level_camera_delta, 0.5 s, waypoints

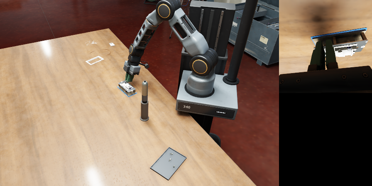R -67 886 1281, -25 95 -20, 60 -1 -80, 6. Base. Camera 934, 0 61 79, 100 0 0

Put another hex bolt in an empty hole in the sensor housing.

R500503500500500500499 B500500500
